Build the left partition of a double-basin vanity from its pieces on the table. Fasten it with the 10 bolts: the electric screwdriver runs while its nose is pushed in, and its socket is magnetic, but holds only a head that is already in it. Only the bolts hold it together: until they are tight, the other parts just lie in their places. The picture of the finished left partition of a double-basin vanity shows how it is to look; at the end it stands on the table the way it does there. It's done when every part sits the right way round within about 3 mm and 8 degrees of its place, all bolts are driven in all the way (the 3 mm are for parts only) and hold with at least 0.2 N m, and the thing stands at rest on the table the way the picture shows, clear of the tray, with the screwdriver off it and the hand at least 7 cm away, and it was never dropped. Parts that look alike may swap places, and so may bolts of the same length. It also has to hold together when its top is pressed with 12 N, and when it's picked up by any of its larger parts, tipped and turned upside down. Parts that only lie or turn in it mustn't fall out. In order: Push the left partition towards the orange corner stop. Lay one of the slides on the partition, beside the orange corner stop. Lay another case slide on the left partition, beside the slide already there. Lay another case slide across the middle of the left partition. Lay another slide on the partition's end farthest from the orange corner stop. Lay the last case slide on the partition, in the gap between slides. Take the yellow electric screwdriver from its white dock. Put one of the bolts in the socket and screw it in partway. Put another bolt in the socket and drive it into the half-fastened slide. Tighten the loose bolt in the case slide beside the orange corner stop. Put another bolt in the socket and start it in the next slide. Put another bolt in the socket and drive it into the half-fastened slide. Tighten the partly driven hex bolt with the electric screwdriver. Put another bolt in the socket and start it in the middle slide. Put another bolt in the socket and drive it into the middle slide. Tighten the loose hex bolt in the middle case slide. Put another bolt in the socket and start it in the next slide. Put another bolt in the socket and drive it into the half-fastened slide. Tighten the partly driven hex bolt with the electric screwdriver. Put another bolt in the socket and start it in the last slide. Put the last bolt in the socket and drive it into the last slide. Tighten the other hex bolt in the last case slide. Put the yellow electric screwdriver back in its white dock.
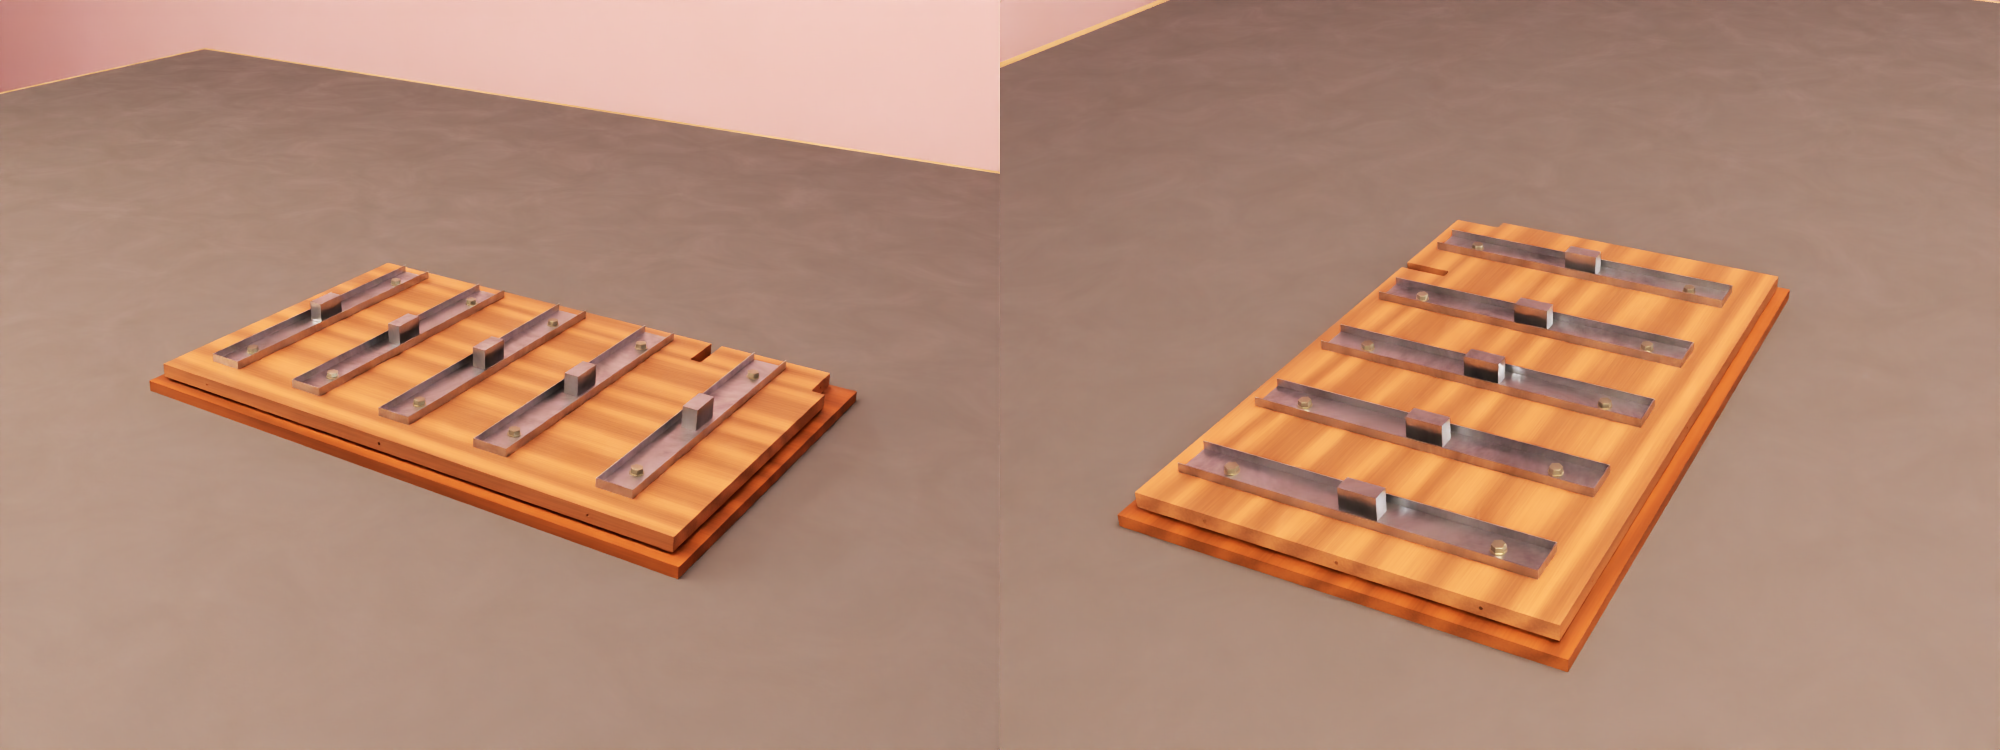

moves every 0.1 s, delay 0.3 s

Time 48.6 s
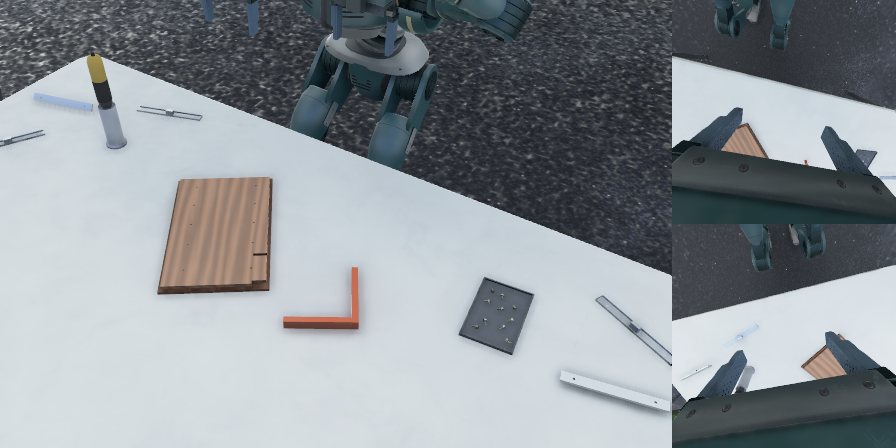C544 R446668582500600500585500447110e401646633 L515664554499600500585501447110e582644547

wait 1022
R500498500 L500498500
R500493500 L500493500e500493500
R500484500e500484500 L500484500e500484500
R500477500e500476500 L500477500e501476500
R500475500e500474500 L500475500e501474500
R500478500e499477500 L500477500e500477500
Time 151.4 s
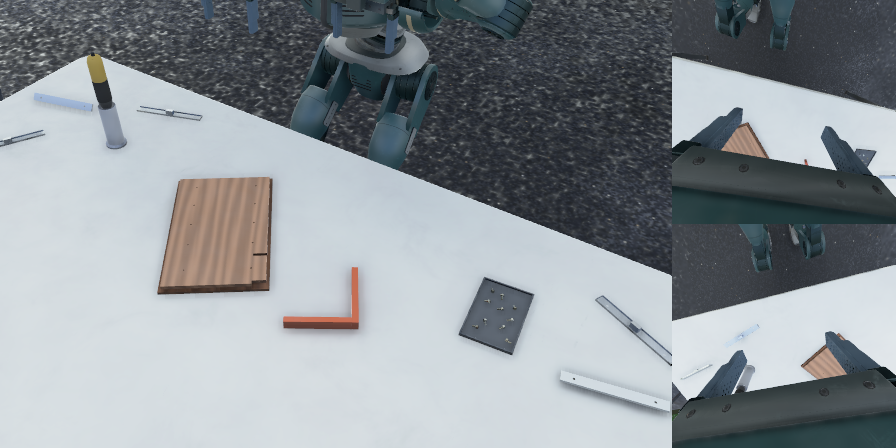C544 R446666581500600500585500447110e402645633 L515662554499600500585501447110e582643547

R500484500 L500484500
R500492500 L500493500
R500498500
hold
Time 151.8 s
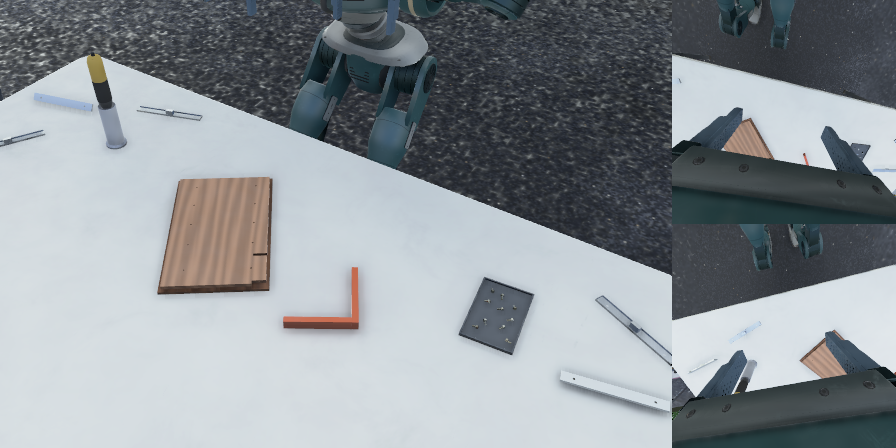C544 R446656582500600500585500447110e402635633 L515652554499600500585501447110e582633547

hold
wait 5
Le502497502
B501502502
B504506505
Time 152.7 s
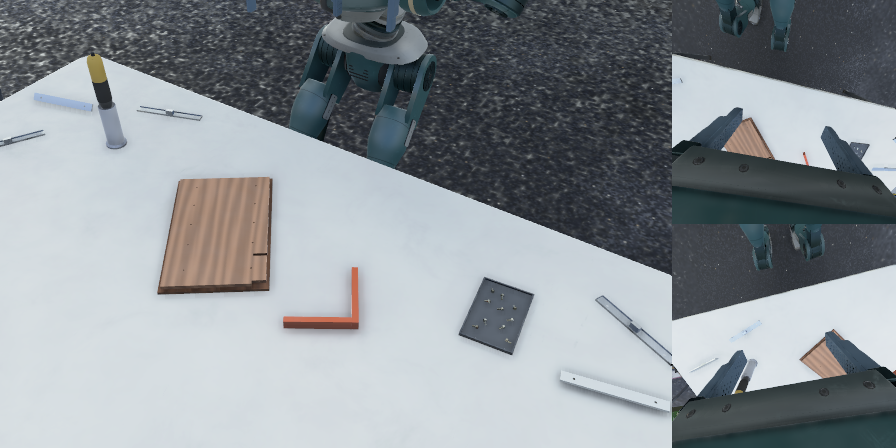C544 R446655582500600500585500447110e402634633 L515651554499600500585501447110e582631547

B509512510
B513519515
B517525519
B520529523
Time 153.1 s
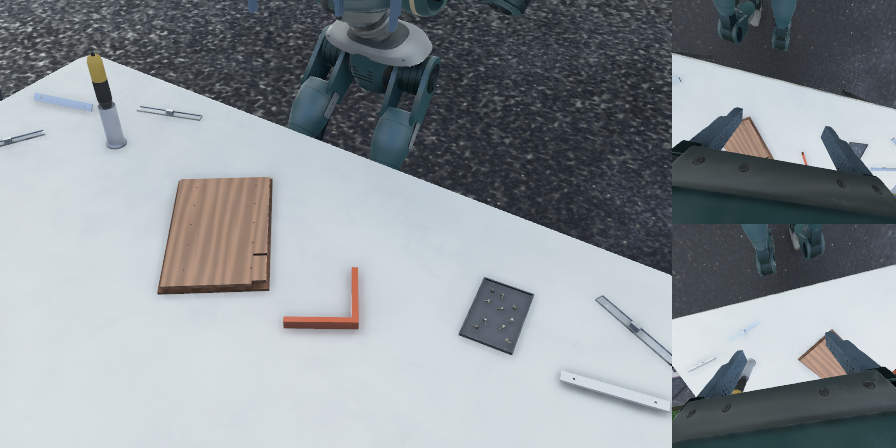C544 R447655580500600500585500447110e402634631 L517651553499600500585501448110e584631547

B522532526
B524535529
B525537530
B525538530
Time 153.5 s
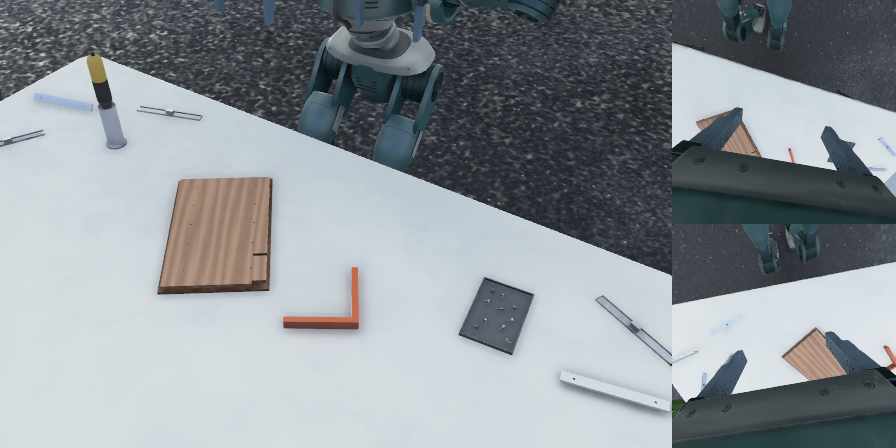C544 R457655564500600500588500453110e409634615 L528651541499600500588501453110e594631540

B525538530
B525537529
B523534528
B521531525
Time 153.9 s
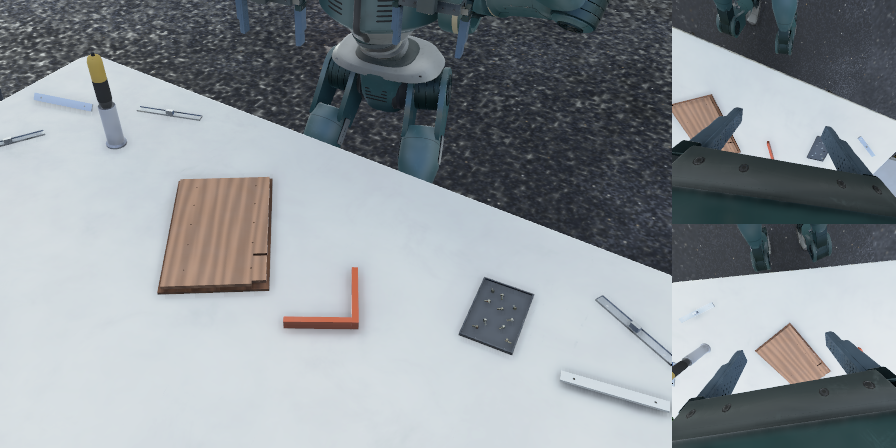C544 R473655542500600500592500460110e420634589 L546651525499600500592501461110e611631530

B518526522
B515522518
B511516513
B507510508
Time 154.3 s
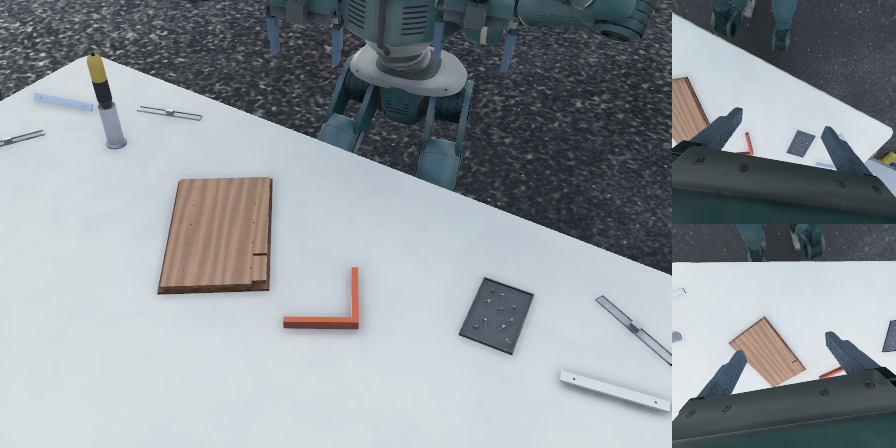C544 R490655523500600500595500468110e434634565 L563651513499600500595501468110e629631523

hold
L499499501
hold
hold
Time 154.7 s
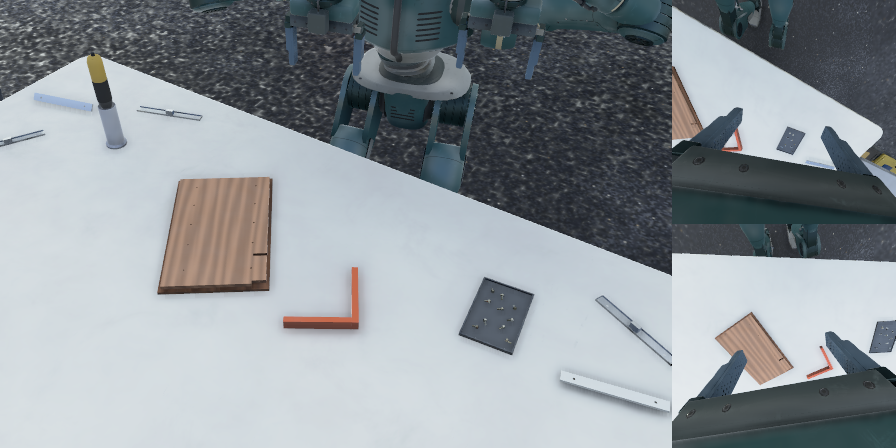C544 R497655516500600500596500471110e441634554 L571651507499600500596501471110e638631519

hold
hold
hold
hold
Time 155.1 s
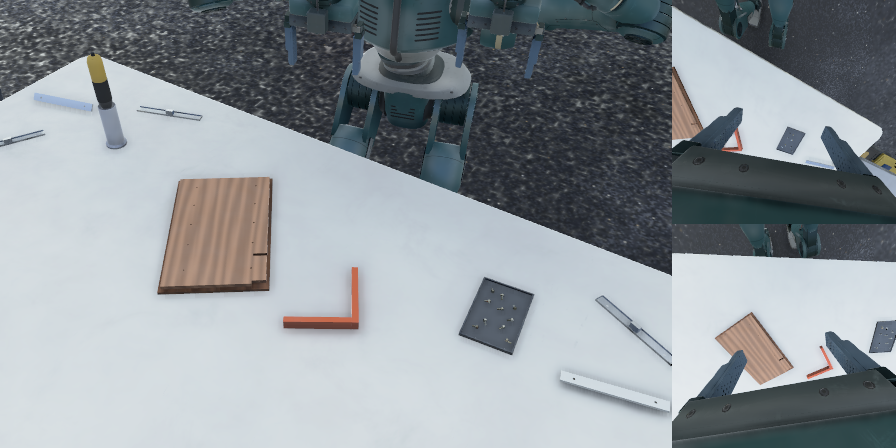C544 R497655516500600500596500471110e441634554 L571651508499600500596501471110e638631519

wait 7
B501500500
B504499500
B507498500
B510497499
B512496499
B513495499
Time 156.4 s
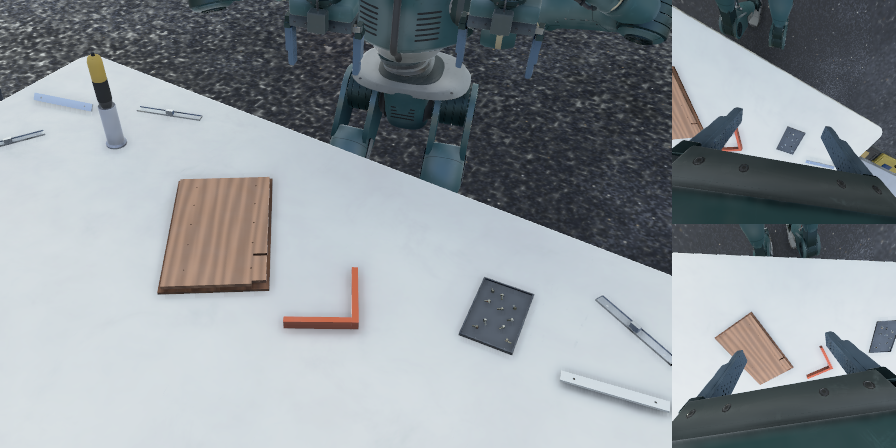C544 R497655516500600500596500471110e441634553 L571651507499600500596501471110e637631519

B514495499
B514496499
B514496499
B512496500
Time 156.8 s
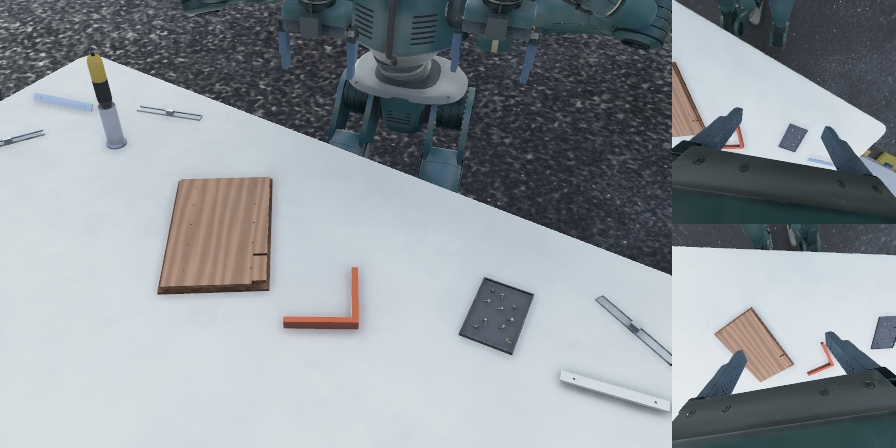C544 R493655512500600500596500471110e438634550 L568651503499600500596501471110e634631514

B510497500
B508498500
B505499499
hold
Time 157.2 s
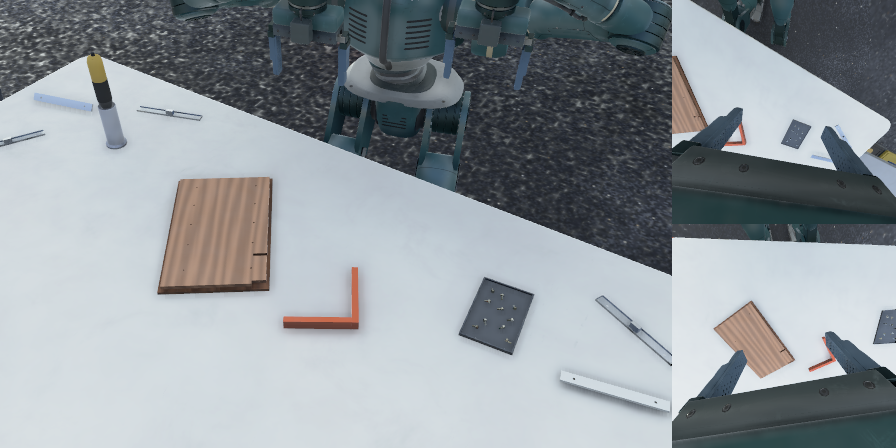C544 R490655507500600500596500470110e434634545 L564651498499600500596501471110e631631509

hold
hold
hold
hold
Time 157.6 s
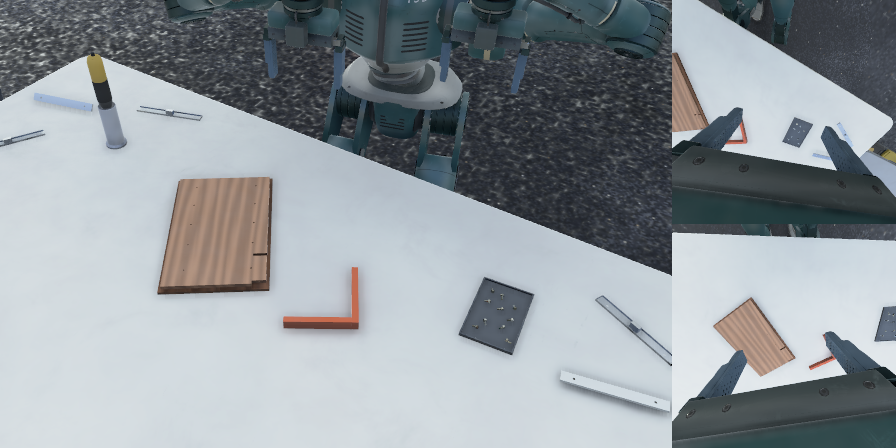C544 R488655505500600500595500470110e433634543 L562651496499600500596501471110e629631507

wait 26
R499501500
R496504499500502500500
R491508497500504500500e492498507
R484514494500508500500e487493514
R476519493500511500500e483491519
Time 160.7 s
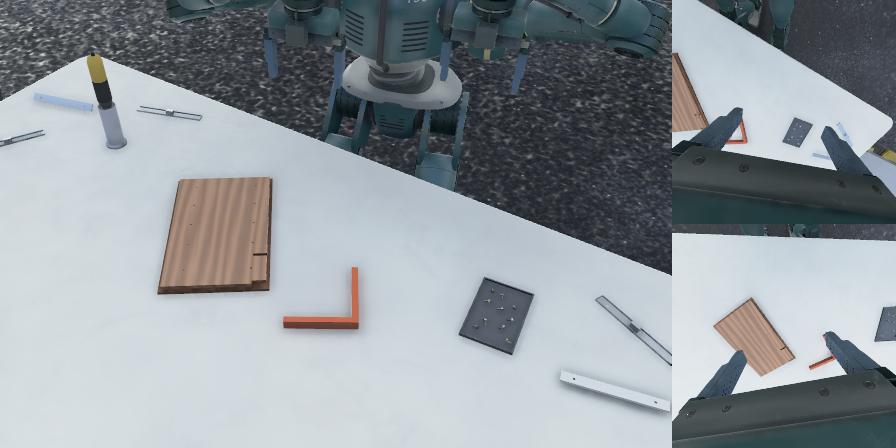C544 R488655505500600500595500470110e433634543 L563651496499600500596501471110e629631507

R468525491500514500500e480492522
R463528489500517500500e480493523
R461531488500518500500
R460531489500518500500
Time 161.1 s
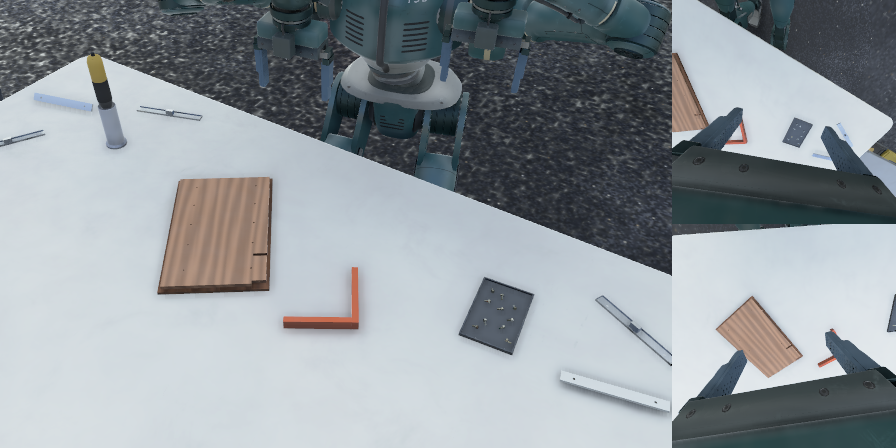C544 R482661503500600500592500460110e428632548 L563651496499600500596501471110e629631507

R460533489500518500500
R461533488499518500500
R463533487499518500500e490513509
R463532487500518500500
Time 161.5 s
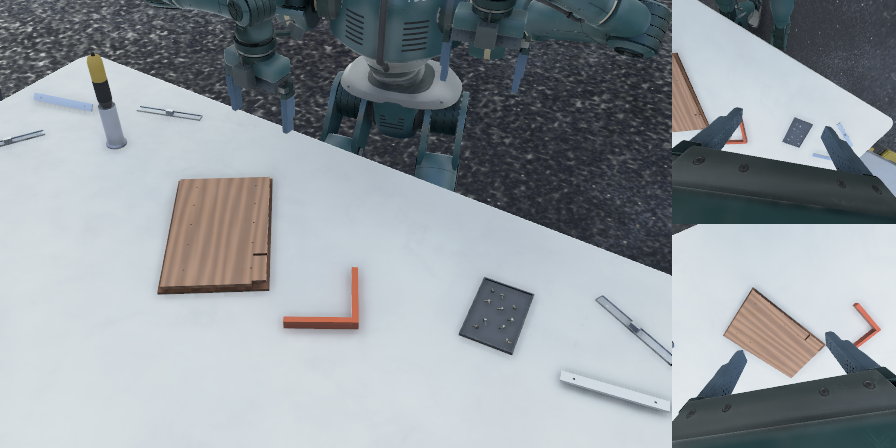C544 R466673498500600501579500439110e420634556 L563651496499600500596501471110e629631507

R462532488500518501500
R461533489500518501500
R461533489500518500500
R461532488500518500500
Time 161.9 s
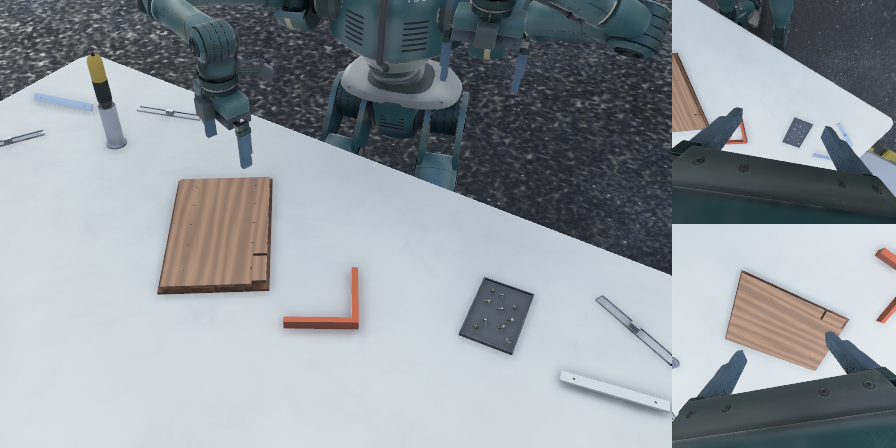C544 R450687493500600500560500420110e416640559 L563651496499600500596501471110e629631507

R461532488499518500500
R461532488499518501500
R461532490500518501500
R465532491500516500500
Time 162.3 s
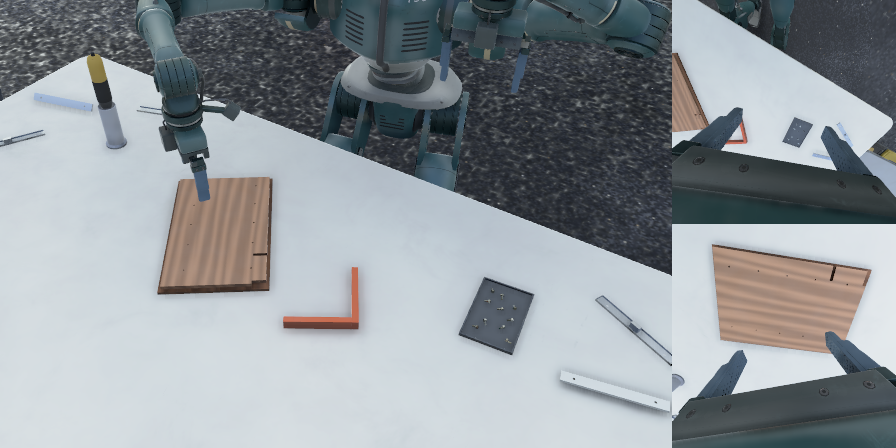C544 R434701488500600501537501407110e414646560 L563651496499600500596501471110e629631507

R472531493499512500500
R481529495499508500500
R492522497500504501500
R498515499
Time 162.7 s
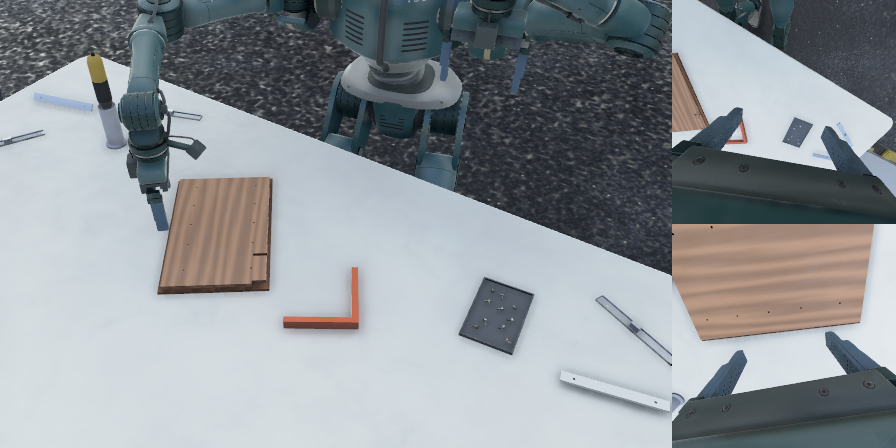C544 R418714484500600501513501401110e415653558 L563651496499600500596501471110e629631507

hold
R500502500
hold
hold
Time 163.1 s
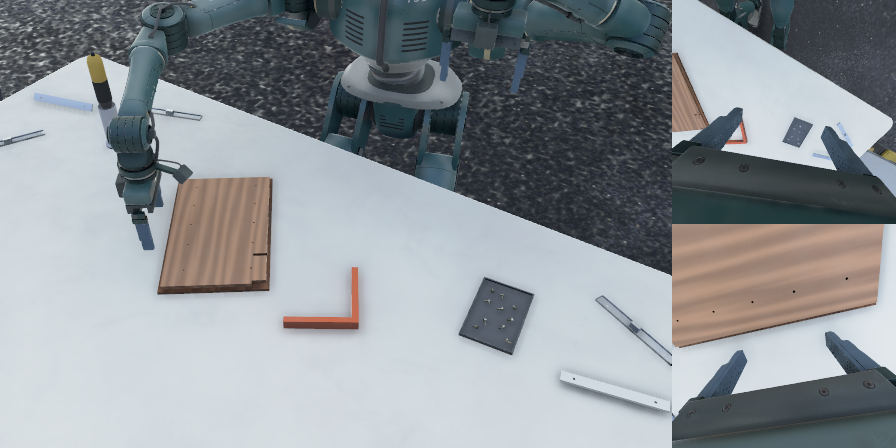C544 R413724482500600501505501400110e416657557 L563651496499600500596501471110e629631507

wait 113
R500501500
R501503500
R501507500
R501511499
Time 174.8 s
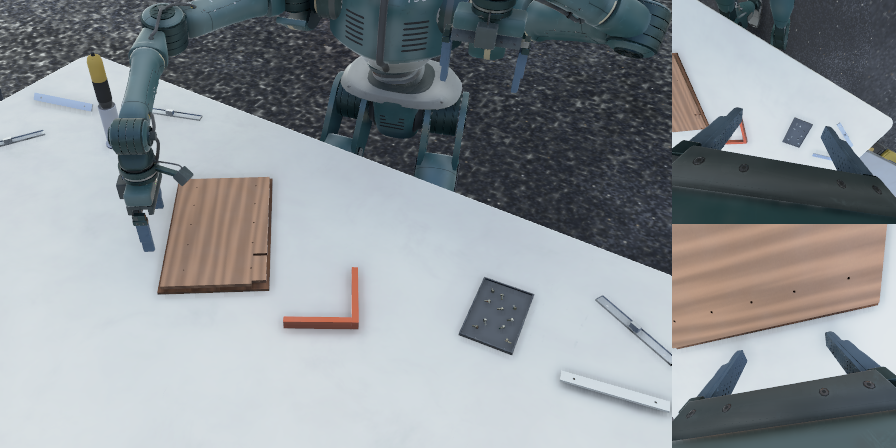C544 R413724483500600501505501400110e416658557 L563651496499600500596501471110e629631507

R500513499
R500514500
R500512500
R500508500
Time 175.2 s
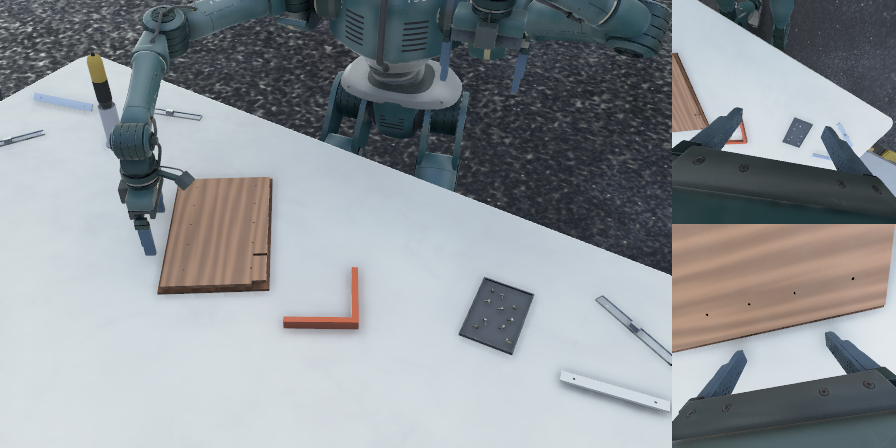C544 R413728482500600501505501400110e416659556 L563651496499600500596501471110e629631507

R501504499
R501502500
R504501500
R506500501
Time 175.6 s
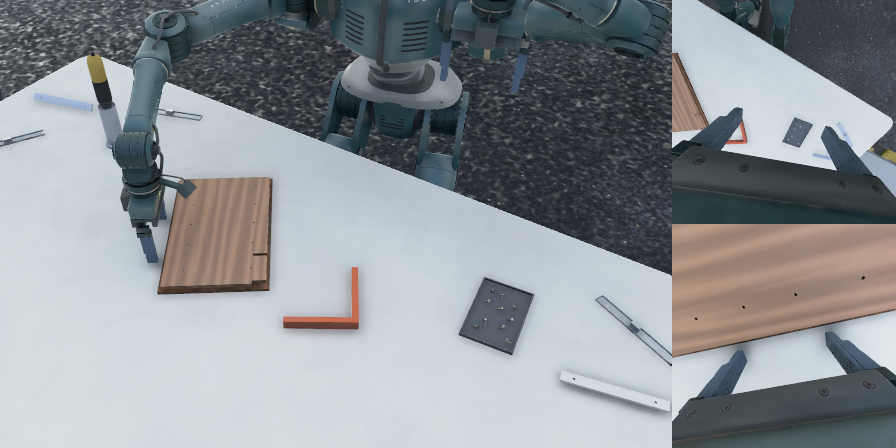C544 R413732482500600501505501400110e417661556 L563651496499600500596501471110e629631507

R509500501
R512500501500498500500
R516500500500496499500
R521500500500494499500
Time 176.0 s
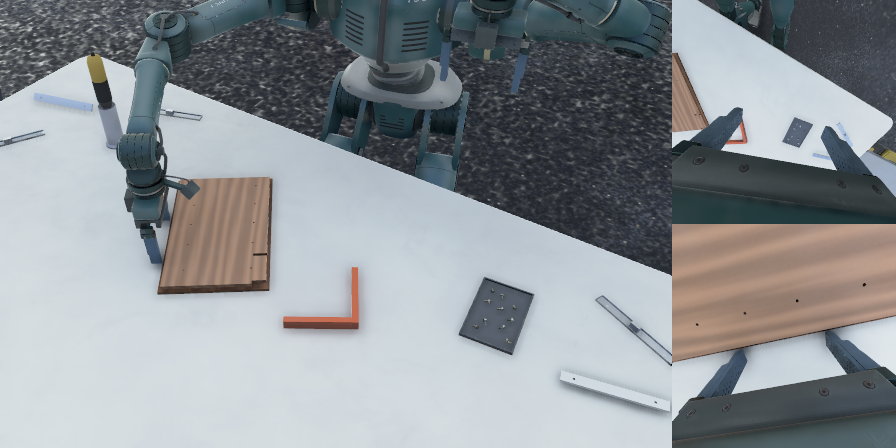C544 R415732482499600501505501400110e417661556 L563651496499600500596501471110e629631507

R524500500500494499500
R525500502500493499500
R525501503500493499500
R524501503500493499500
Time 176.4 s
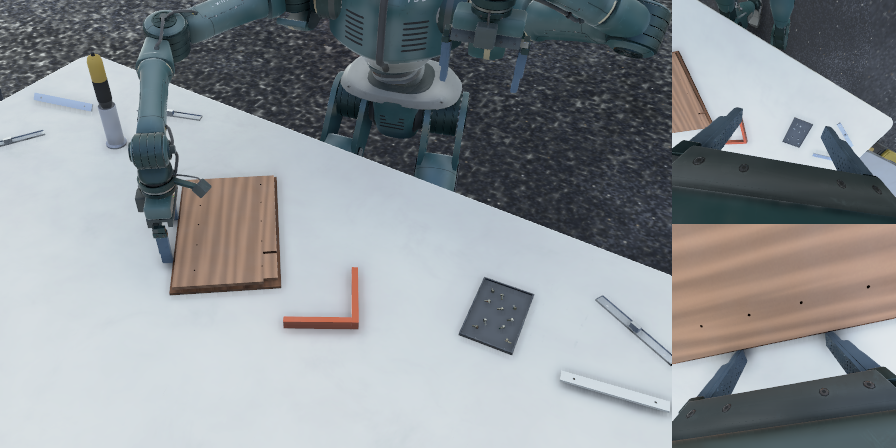C544 R421732483499600500510500401110e417661556 L562651496499600500596501471110e629631507

R524501504501493499500
R526501504501492499500
R526501505501492499500
R525501506500492499500
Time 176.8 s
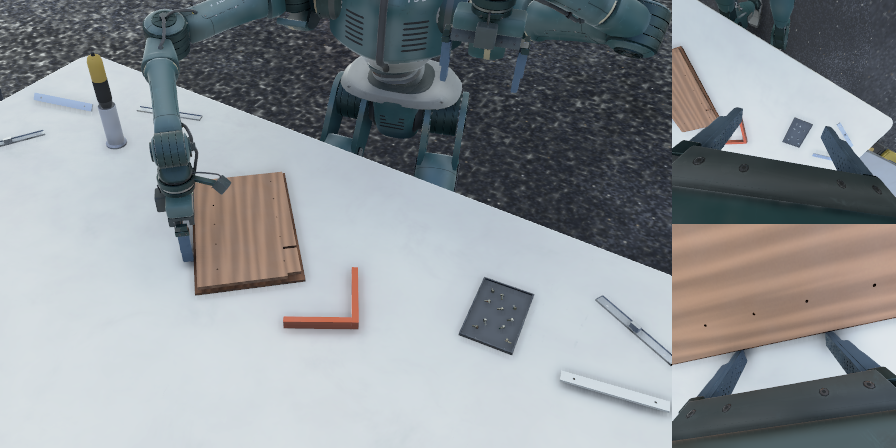C544 R429732483499600499519500402110e417661556 L562651496499600500596501471110e629631507

R524500507501492499500
R523500507501492498500
R521500506501493499500
R518500505501495499500
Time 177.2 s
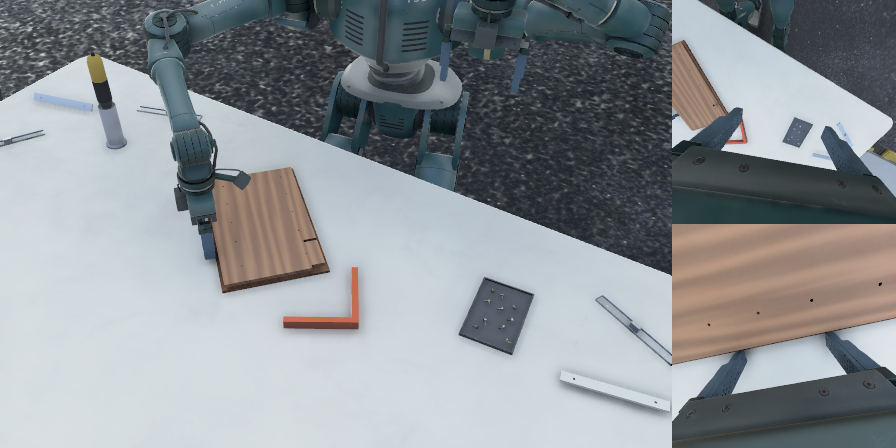C544 R438733485498600499528500404110e417661556 L562651496499600500596501471110e629631507

R515499504501495499500
R513500504
R511500503501496499500
R508500503
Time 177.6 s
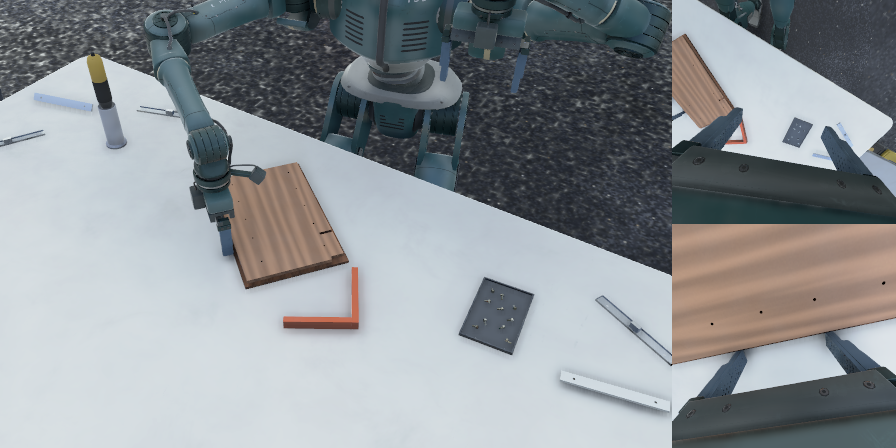C544 R445732487499600500535500406110e417660555 L562651496499600500596501471110e629631507

R504500501
R499500499
R497497498
R498493499
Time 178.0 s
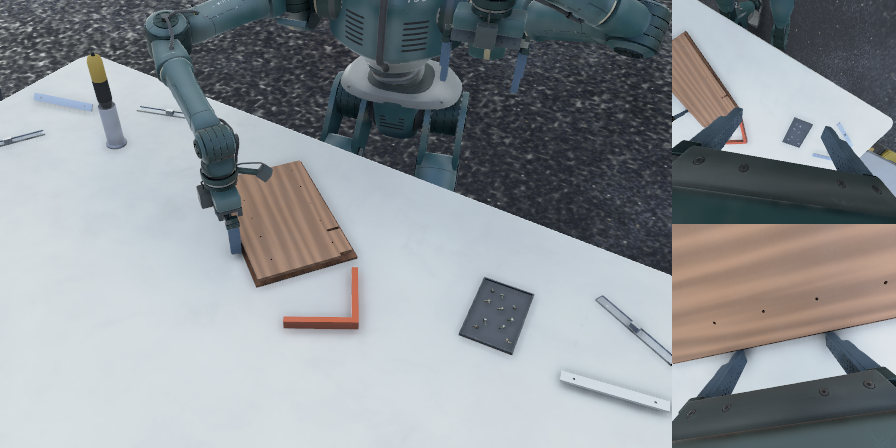C544 R448732488499600500538501407110e418660555 L563651496499600500596501471110e629631507

R499492500
hold
hold
hold
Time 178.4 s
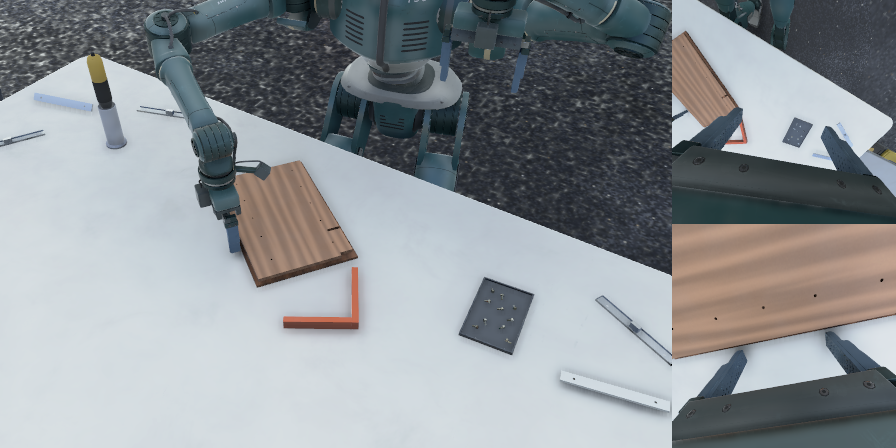C544 R447731488500600501539501408110e418660555 L563651496499600500596501471110e629631507

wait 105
R500499500
R500496500 L502502497500498500500
R500491500 L505505494500495500500e506500505
R500483503499504500500 L510511489500490500500e512500509
R500476507498508499500 L514516484500486500500e515500511
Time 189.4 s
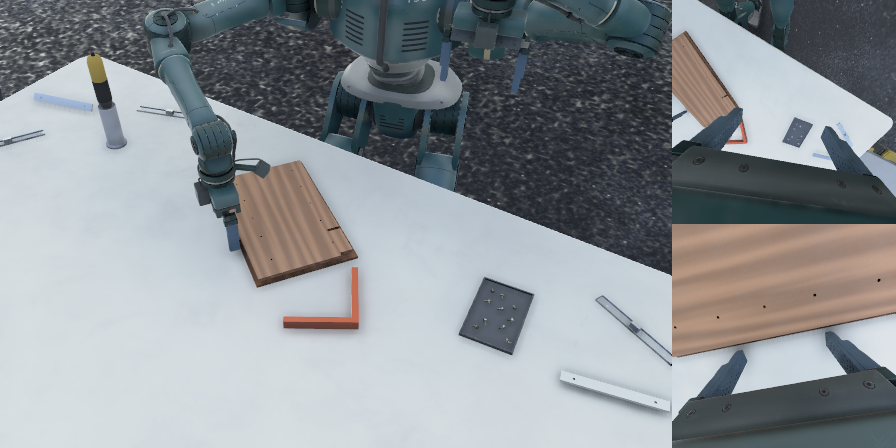C544 R447730488500600501539501408110e417660555 L563651496499600500596501471110e629631507

R500471511497514499500 L518521478500482500500
R501470516497519498500 L521525474500479500460e516509509
R501469518497522497500 L523526472500478500460
R501469518497523497460 L523525473499477500460
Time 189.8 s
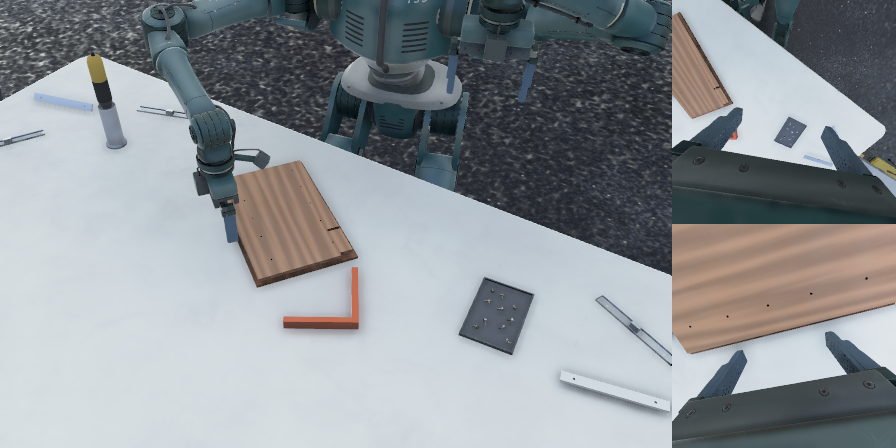C544 R447723489500600499534499406110e416657557 L566655492499600500599501483110e633631510

R501470518497524497460 L523525473499477500460
R502470519497524496460 L524526473500477500460
R502469519497523495500 L523525473500478500460
R502469518497523495500 L523525473500478500468
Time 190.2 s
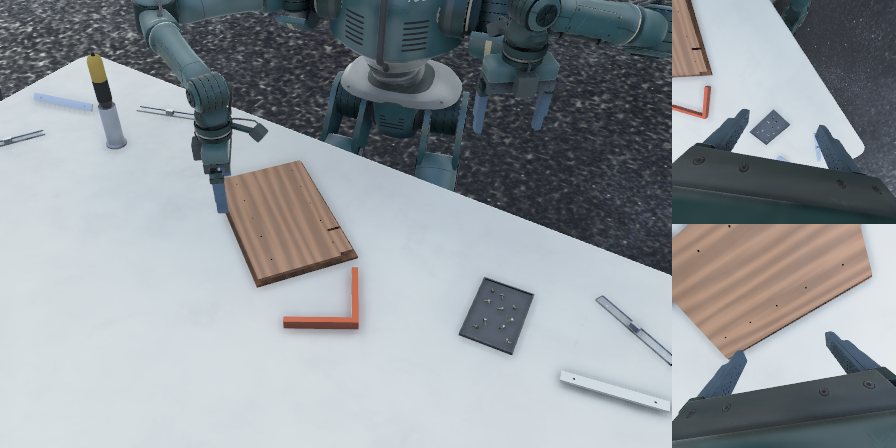C544 R447711496502600494504494400110e410652566 L576666481499600500599501515088e639635513

R501470517497524495500e493488521 L524525473499477500500
R502470518497524495460 L525526474499477499500
R501470518498523494460 L524526473499477500500
R500471519498523494460 L522527472500477500500
